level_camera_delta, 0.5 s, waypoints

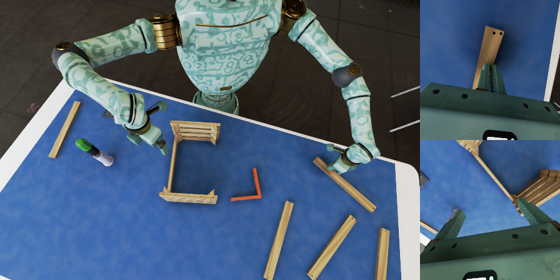R -187 624 262, 0 100 0, 84 0 -54, 110. L 575 882 253, -1 100 -1, 71 1 70, 5. Base. Camera 910, 2 92 40, 100 -2 0

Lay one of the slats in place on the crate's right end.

R500500500 L516452470485504484552 B500500500
